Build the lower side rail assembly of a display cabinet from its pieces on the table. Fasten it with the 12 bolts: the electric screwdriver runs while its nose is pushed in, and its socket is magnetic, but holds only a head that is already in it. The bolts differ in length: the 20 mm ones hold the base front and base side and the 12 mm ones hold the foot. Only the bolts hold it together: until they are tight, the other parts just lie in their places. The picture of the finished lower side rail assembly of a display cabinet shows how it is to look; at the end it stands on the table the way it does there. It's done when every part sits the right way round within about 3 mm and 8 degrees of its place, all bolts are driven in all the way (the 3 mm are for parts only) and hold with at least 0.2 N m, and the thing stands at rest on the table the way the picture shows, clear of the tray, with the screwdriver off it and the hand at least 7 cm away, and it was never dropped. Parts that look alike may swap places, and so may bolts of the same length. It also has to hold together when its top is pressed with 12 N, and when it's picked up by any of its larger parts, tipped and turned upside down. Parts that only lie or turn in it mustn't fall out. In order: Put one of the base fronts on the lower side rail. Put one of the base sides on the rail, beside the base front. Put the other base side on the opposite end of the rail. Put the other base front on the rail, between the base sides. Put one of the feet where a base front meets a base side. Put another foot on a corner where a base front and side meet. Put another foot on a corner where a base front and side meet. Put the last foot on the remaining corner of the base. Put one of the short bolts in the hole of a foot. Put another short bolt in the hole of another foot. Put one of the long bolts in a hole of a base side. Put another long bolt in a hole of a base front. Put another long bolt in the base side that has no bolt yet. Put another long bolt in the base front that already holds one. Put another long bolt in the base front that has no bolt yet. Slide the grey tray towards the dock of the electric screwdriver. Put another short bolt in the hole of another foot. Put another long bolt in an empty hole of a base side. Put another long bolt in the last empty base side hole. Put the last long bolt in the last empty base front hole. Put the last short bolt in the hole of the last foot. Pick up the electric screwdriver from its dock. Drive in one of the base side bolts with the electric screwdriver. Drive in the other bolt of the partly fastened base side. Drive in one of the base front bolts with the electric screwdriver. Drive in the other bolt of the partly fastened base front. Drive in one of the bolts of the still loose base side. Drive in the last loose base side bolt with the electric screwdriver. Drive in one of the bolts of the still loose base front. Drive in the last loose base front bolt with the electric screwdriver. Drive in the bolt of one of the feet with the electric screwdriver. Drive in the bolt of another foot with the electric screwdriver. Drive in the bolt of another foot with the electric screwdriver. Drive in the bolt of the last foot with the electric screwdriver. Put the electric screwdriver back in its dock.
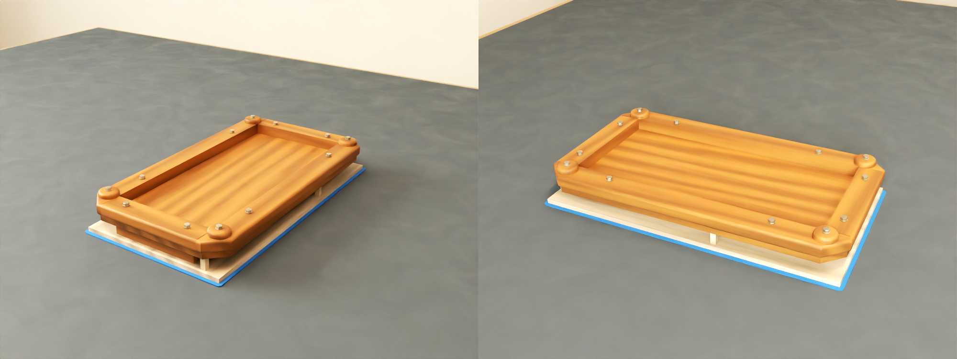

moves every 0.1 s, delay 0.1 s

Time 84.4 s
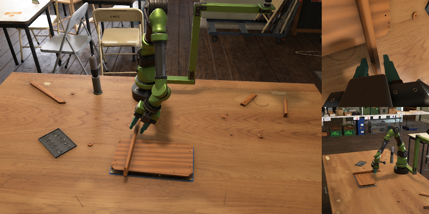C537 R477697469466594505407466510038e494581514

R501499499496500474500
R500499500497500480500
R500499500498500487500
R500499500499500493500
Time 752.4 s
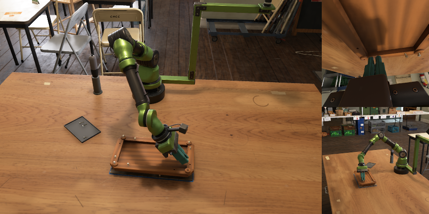C537 R526692422559580490511505599006e466605488

R505501499
R505502499
R504502500
R503501500
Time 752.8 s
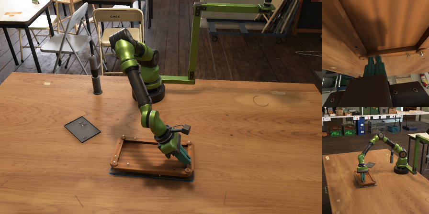C537 R527693421559580490511505599006e467605487

R501501500
hold
R499501500
R500501500
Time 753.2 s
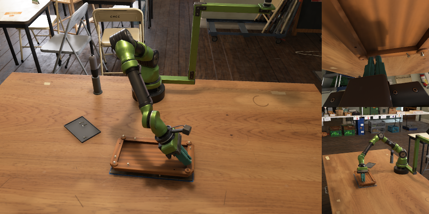C537 R528693421559580490511505599006e467606487

R500501500
R500501500
R500502500
hold
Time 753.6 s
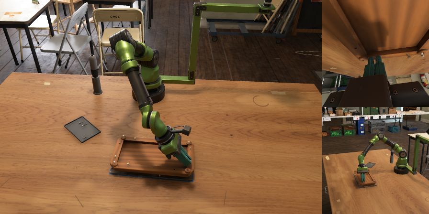C537 R528694421559580490511505599006e467606487

R500501500
R500502500
R500503500
R500503500
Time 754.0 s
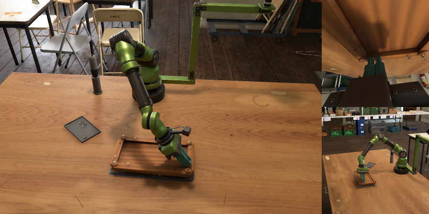C537 R528695421559580490511505599006e467606486

R500503500
hold
hold
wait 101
R500500500500500499514
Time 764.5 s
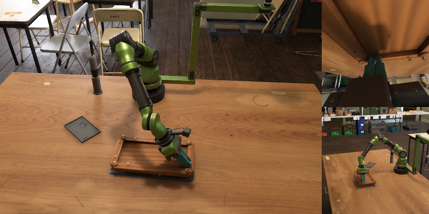C537 R528695421559580490511505599006e467607486

R500500500500500499505
hold
hold
hold
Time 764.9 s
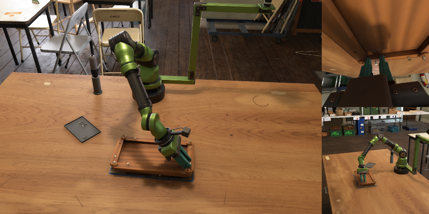C537 R528695421560580490511504599020e466607486

hold
hold
hold
R499496500
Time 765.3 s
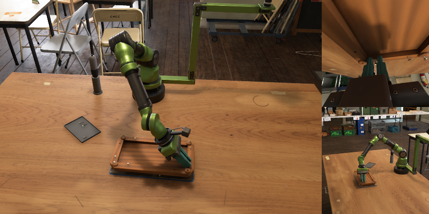C537 R528695421560580490511505599011e466607486

R496487501
R488481504501503503500
R475482510503511508500
R463486516504519511500
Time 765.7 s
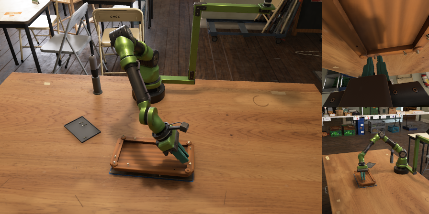C537 R522689423554583487518504598011e468599492

R455490520505524514500
R452492522507526515500
R452493523509526515500
R451495525510526514500
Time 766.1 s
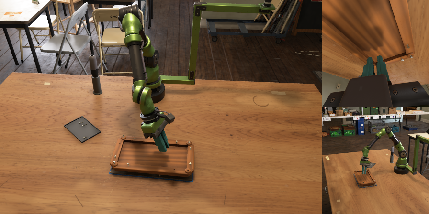C537 R501685432528594479553503585011e476586507

R451497526511526513500
R452499527513526512500
R452501528515526511500e502498504
R452502528516526509500
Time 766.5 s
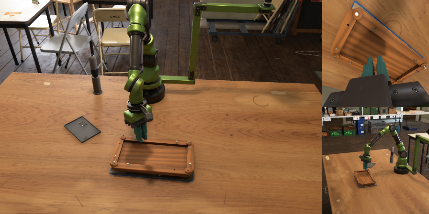C537 R482684442506599489579502561011e481582512

R452502528516527508500
R454502528517527506500
R455503528517526504500
R456503529518526503500
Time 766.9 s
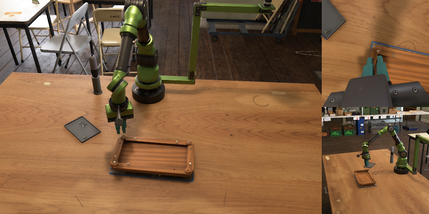C537 R458685456496599516598501520011e478585508

R457504529518526501500
R459506528517526499500
R459507528516526497500
R460509527516525496500
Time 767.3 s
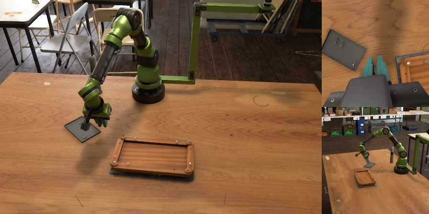C537 R439687468509591541598500479011e469592500

R462511525516525494500
R464511524514525493500e459534487
R466511523513523492500
R471512520511520492500
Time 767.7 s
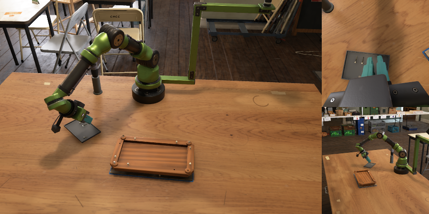C537 R422692478536577552583499444011e452608493

R480513515508515495500
R489512511505509497500
R497511507502504498500
R501510503
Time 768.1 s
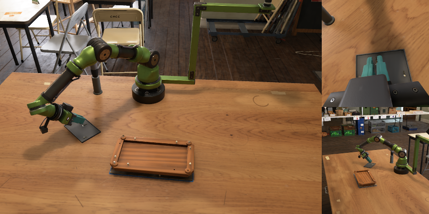C537 R416697483549570552573500432011e443617492

R502507501
hold
hold
R500500500
hold
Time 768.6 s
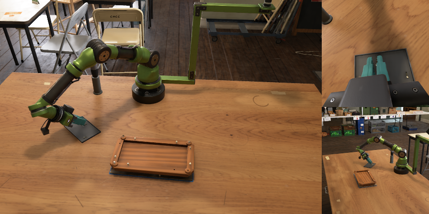C537 R417699484549571552573500432011e443617492

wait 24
R501501501
R501504501500501500500
R501506501
R501507502
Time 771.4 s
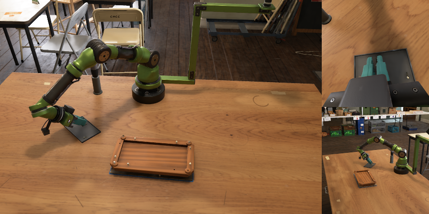C537 R417700484549570551572500431011e443618492

R501506501
R501504500
R500503500
R500502500
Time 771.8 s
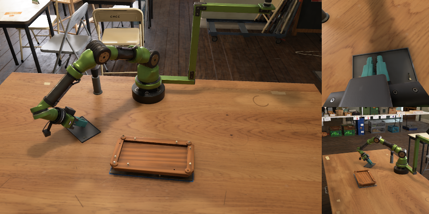C537 R418703484549570551572500431011e443619491

R500501500
R500501500
hold
R500500500500500500489
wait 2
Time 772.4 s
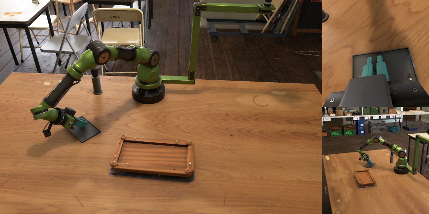C537 R418703484549570551572500431011e443619491

hold
hold
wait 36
R500494499499500501500
R501483499499498501500
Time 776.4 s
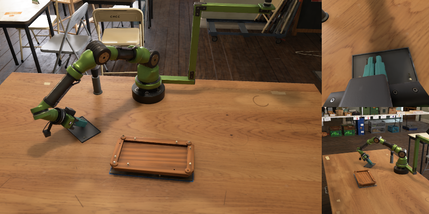C537 R418702484549571551572500431006e443618492

R503482496496491503500
R506489491491482507500e522471504
R508495487487475509500
R509497486485472510500
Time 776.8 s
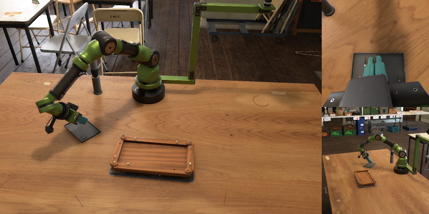C537 R420696481529581551587499451006e452606494

R510497484484472508500
R511497483483472506500
R511497482483472504500
R512496481482472502500
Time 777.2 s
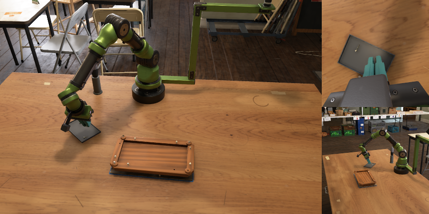C537 R424695475504593537599501488006e461596499

R513496481482472501500
R514496481482472499500
R516495481482472496500
R517494481483472494500e495490524
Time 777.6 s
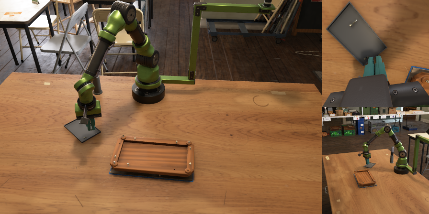C537 R432693465495600506593502536006e467585511

R517494481484472492500
R518495482484472491500
R519495483485472489500
R519494483487472487500
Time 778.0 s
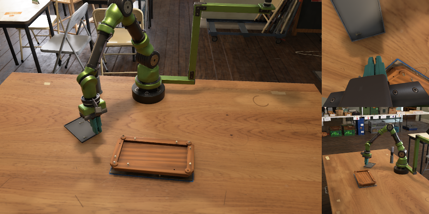C537 R440691457512598483570504571006e461584519

R520493484489471486500
R521493485490471485500
R520494487491473484500
R519495489493474484500e477519489
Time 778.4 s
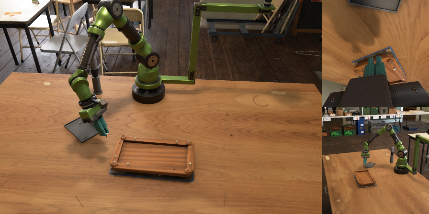C537 R450688451542589481535504594006e450589518

R516498491495478487500
R513505494497485491500
R510509497498492495500
R507511499499496498500
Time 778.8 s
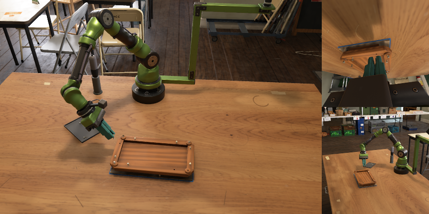C537 R456689448559580489511505599006e444596513

R504510500500499500500
R502507500
hold
hold
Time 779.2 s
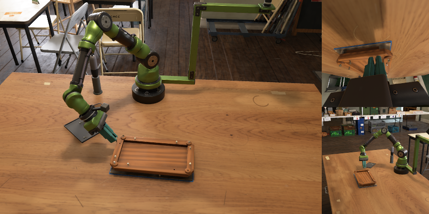C537 R457692448559580490511505599006e443598512

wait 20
R501501500
R503501500
R505501499
R506500499
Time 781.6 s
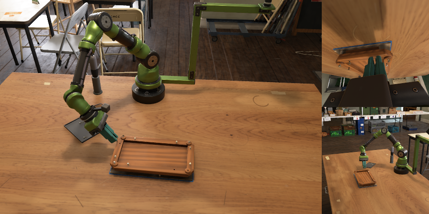C537 R458692448559580489511505599006e443598512

R506501499
R505501499
R503502500
R502502500
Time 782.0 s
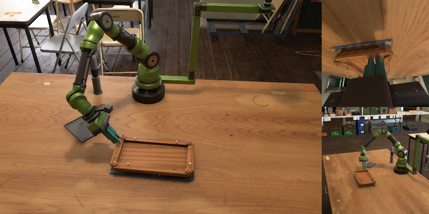C537 R460693448559580489511505599006e444597511

hold
R500501500
hold
R499501500
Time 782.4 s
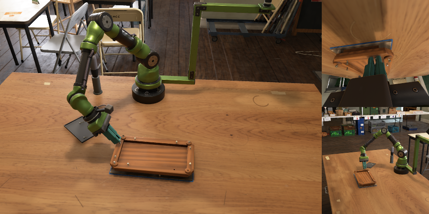C537 R460693448559580490511505599006e444597511

R500501500
R500501500
R500501500
R500502500
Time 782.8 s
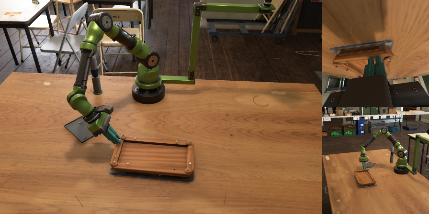C537 R460694448559580490511505599006e444598511

R500502500
R500502500
hold
R500501500
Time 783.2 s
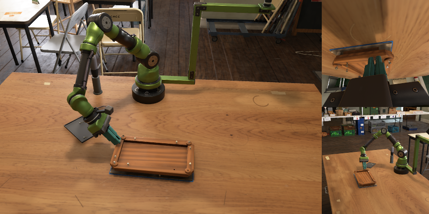C537 R460695448559580489511505599006e443598511

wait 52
R500500500500500500514
R500500500500500500505
hold
hold
hold
